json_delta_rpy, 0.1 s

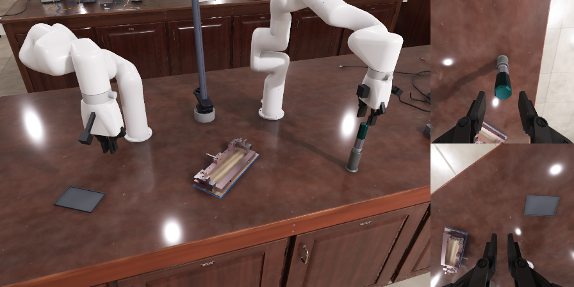R 526 -420 283, 0 0 -100, -49 -87 0, 16. L 548 454 244, 0 0 -100, 100 -5 0, 50. Camera 1365 -340 839, -78 23 -58, 28 96 0

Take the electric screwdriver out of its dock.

{"right": {"position": {"x": 0.0, "y": -1.0, "z": -5.3}, "rotation": {"roll": 0.3, "pitch": 0.0, "yaw": -0.5}}, "left": {"position": {"x": 0.1, "y": -0.1, "z": 0.0}}}
